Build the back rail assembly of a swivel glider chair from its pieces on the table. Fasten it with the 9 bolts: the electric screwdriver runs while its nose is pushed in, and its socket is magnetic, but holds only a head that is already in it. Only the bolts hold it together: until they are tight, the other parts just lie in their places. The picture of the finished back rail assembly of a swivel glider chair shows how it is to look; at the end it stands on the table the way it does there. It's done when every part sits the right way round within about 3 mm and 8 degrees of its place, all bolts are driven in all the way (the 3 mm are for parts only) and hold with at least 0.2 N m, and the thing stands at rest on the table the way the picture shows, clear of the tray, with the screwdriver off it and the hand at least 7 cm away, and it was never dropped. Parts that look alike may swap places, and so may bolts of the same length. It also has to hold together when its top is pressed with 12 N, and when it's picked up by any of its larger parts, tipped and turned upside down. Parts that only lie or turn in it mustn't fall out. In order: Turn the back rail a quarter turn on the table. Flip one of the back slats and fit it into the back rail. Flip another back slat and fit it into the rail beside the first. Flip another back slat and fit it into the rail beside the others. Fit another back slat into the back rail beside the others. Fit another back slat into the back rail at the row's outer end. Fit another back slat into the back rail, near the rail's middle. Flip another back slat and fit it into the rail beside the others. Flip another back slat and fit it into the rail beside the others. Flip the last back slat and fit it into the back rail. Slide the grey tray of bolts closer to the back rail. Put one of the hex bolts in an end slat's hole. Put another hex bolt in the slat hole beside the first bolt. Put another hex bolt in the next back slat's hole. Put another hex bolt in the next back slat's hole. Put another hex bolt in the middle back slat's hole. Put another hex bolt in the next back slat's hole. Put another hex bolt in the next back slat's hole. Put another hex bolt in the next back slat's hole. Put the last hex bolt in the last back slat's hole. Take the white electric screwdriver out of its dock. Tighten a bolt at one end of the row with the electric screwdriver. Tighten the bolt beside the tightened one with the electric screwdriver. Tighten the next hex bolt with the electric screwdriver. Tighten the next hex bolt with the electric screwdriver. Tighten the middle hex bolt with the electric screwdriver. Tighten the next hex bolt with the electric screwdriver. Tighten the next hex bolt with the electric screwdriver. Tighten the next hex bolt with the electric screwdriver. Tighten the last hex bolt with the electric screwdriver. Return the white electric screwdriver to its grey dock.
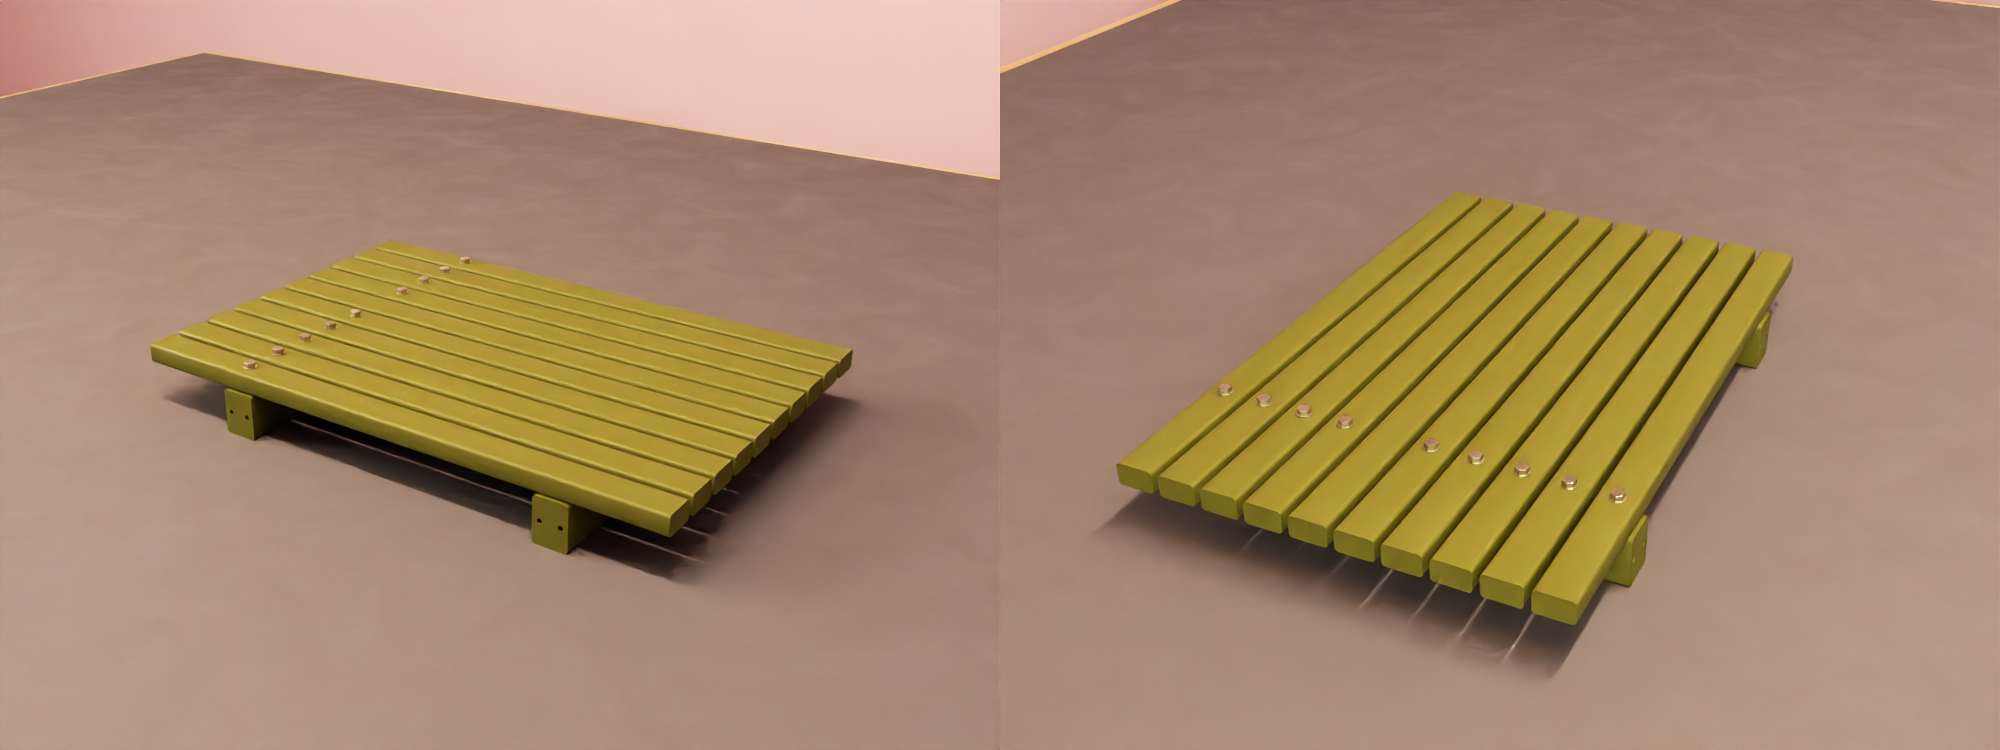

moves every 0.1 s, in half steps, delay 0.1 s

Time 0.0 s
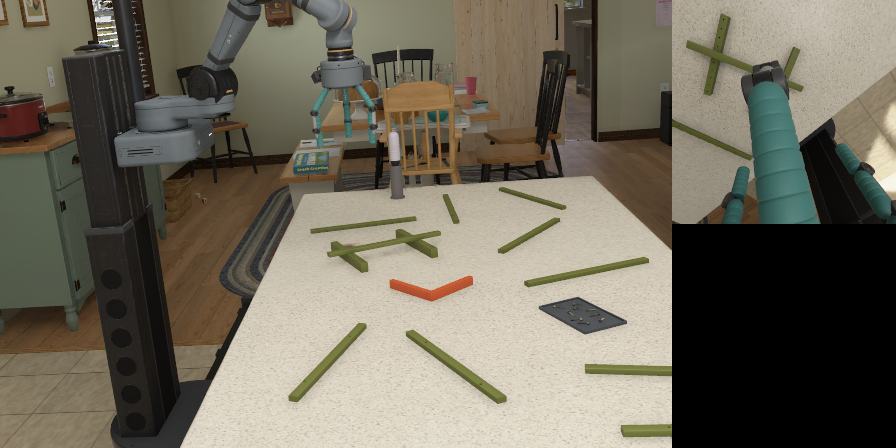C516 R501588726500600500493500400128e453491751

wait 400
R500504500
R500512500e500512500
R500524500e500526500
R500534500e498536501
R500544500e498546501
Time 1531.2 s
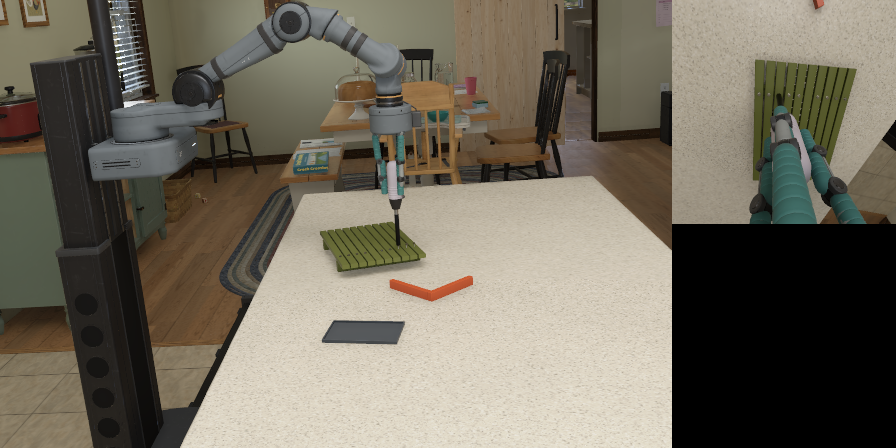C516 R528615714499600500449499414033e476514722

hold
hold
hold
hold
hold
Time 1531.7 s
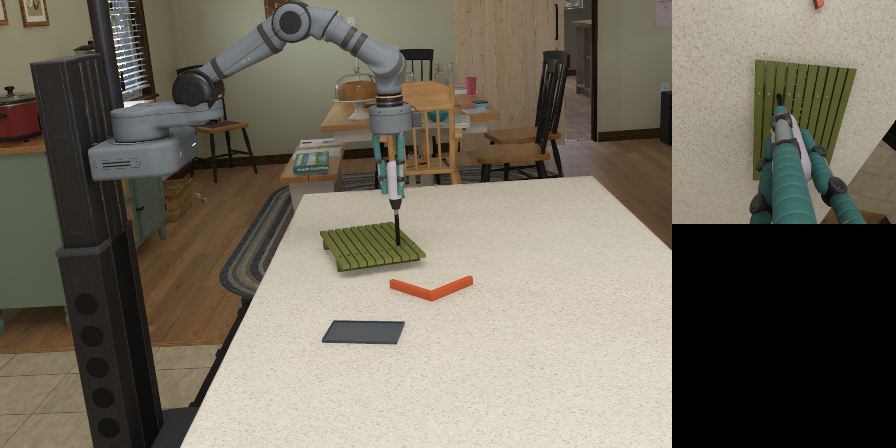C516 R528615714499600500449499414033e476514722

hold
hold
hold
hold
hold
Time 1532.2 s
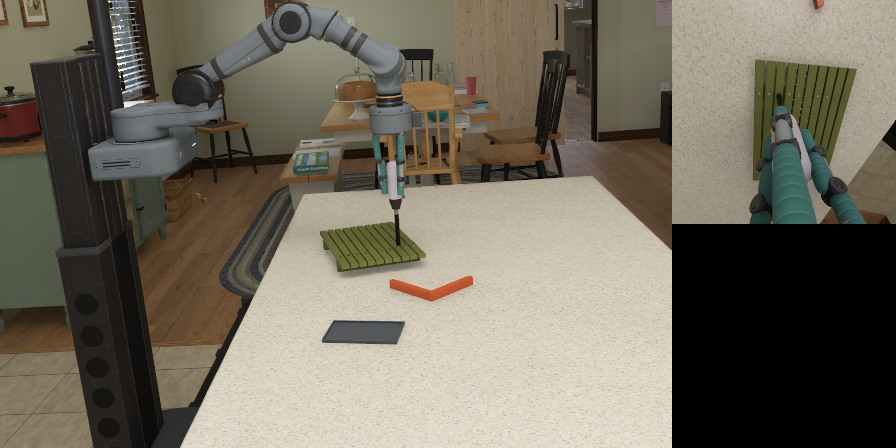C516 R528615714499600500449499414033e476514722

hold
hold
hold
hold
hold
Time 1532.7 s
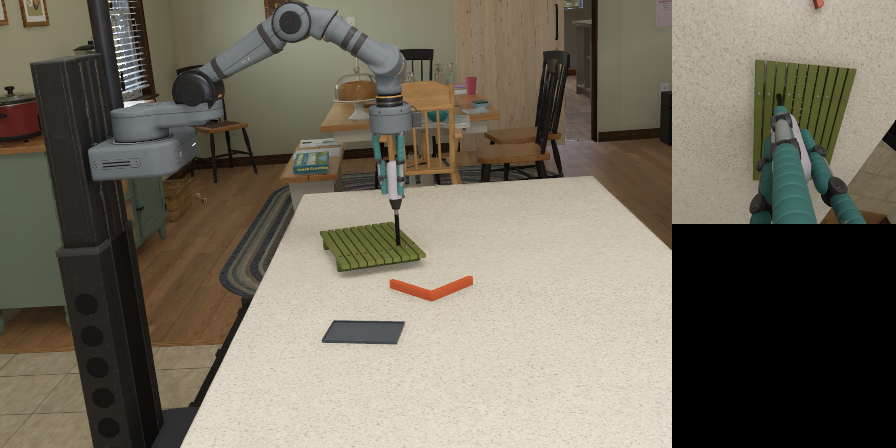C516 R528615714499600500449499414033e476514722

hold
hold
hold
hold
hold
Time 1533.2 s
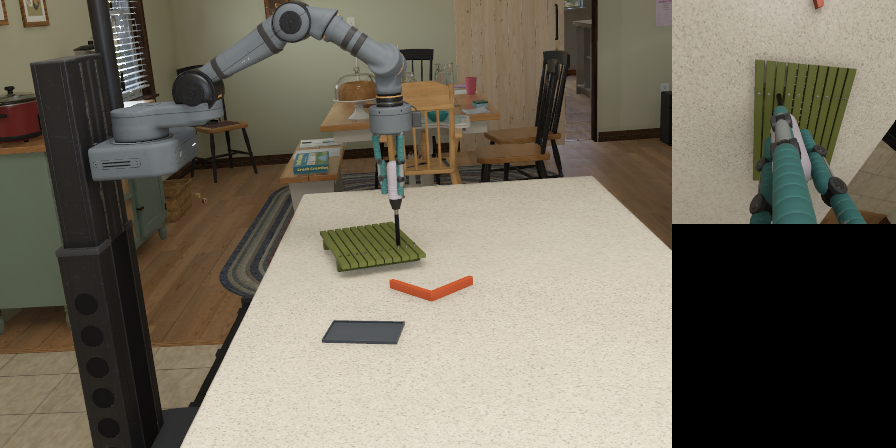C516 R528615714499600500449499414033e476514722

hold
hold
hold
hold
hold
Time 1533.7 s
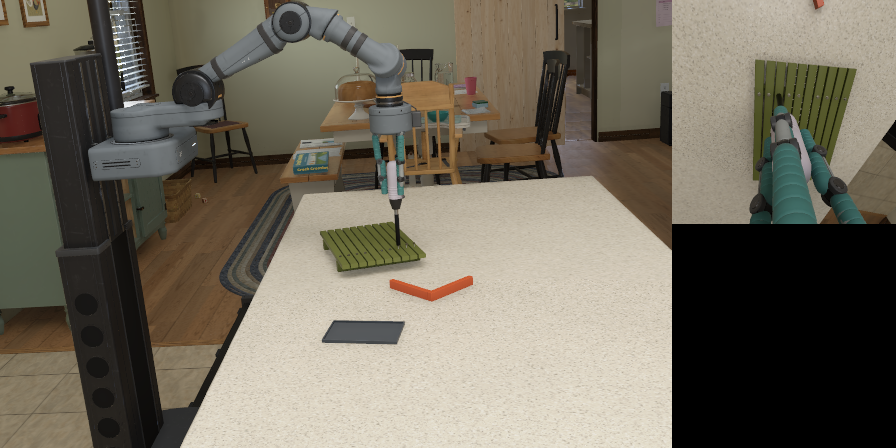C516 R528615714499600500449499414033e476514722

hold
R500500500
R500502500
hold
hold
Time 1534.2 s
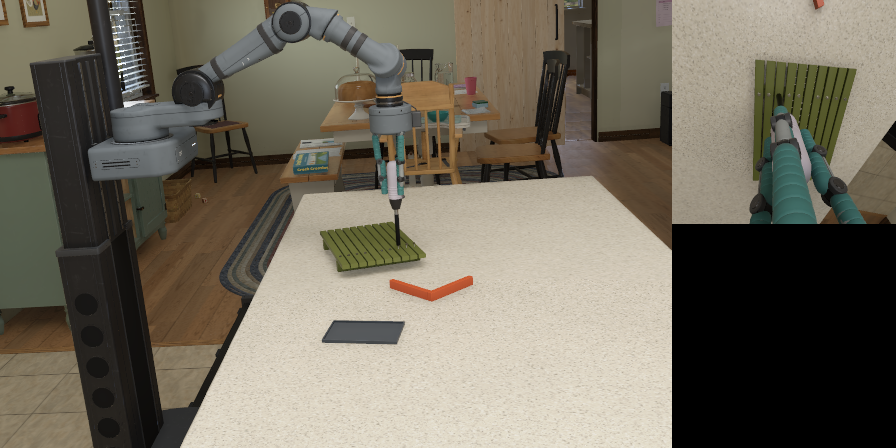C516 R528615714499600500449499414033e476514722

R497502499
hold
hold
hold
hold
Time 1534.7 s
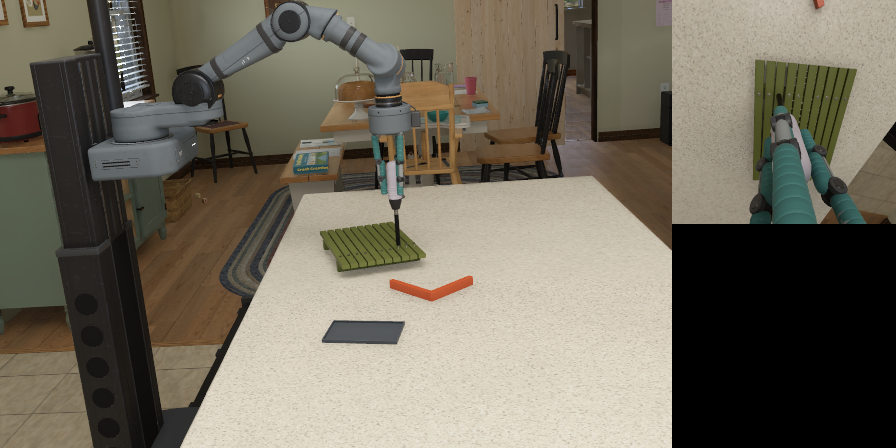C516 R527615714500600500449500414033e476514722

hold
hold
hold
hold
hold
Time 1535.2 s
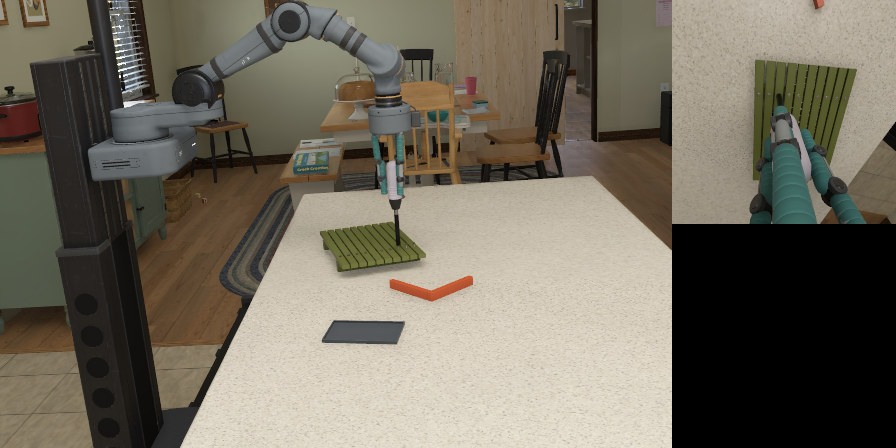C516 R527615714500600500449500414033e476514722

hold
R500504500
R500506500
R500506500
R497506499
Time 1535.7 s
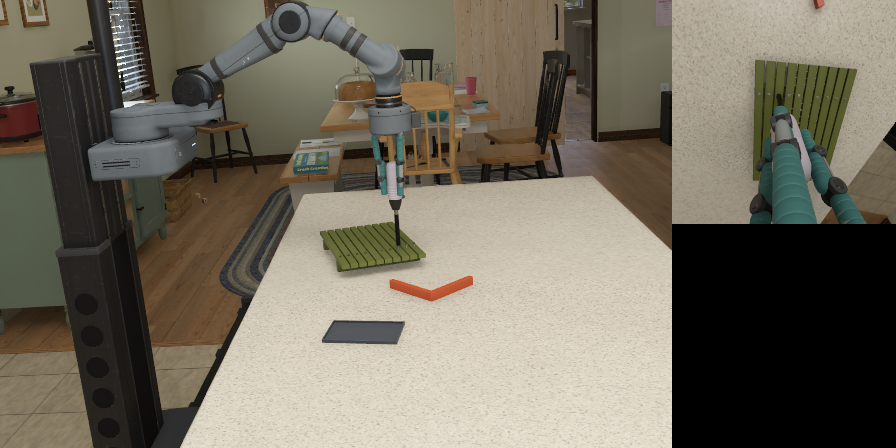C516 R527616714500600500449500414033e476514722

R497508499500500500500
hold
R500506500
R500506500
R500508500
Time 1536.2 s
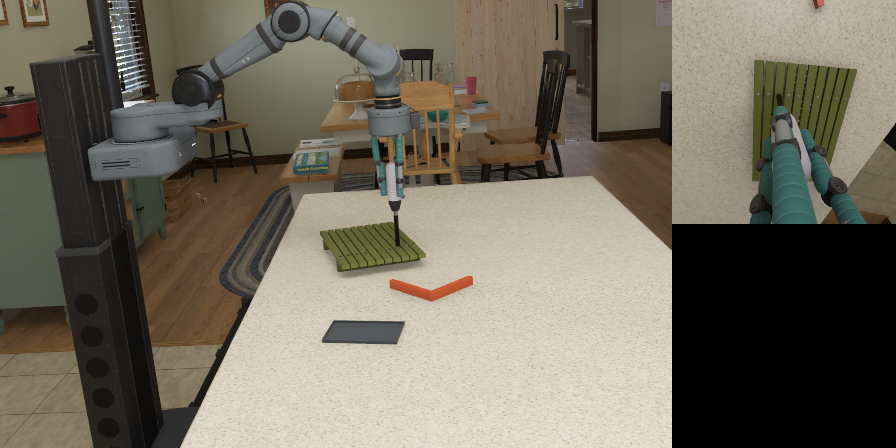C516 R527616714500600500449500414033e476514722

hold
hold
R500508500
hold
R500508500
